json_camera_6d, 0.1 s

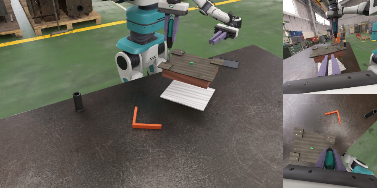R 136 -266 1183, -4 85 53, -90 -26 35, 27. L 394 -291 1371, -69 53 -49, -72 -41 56, 13. Base. Camera 802, 0 -81 -59
{"right": {"position": [0.136, -0.266, 1.183], "rotation": [-0.438, 0.465, -0.769, -0.898, -0.260, 0.354], "gripper": 0.027}, "left": {"position": [0.394, -0.291, 1.371], "rotation": [-0.097, -0.739, -0.666, -0.720, -0.410, 0.560], "gripper": 0.013}, "base": [0.000, 0.000, 0.000]}

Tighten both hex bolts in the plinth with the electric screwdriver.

{"right": {"position": [0.136, -0.265, 1.183], "rotation": [-0.446, 0.466, -0.764, -0.895, -0.258, 0.365], "gripper": 0.000}, "left": {"position": [0.393, -0.290, 1.371], "rotation": [-0.096, -0.738, -0.668, -0.720, -0.412, 0.559], "gripper": 0.013}, "base": [0.000, 0.000, 0.000]}
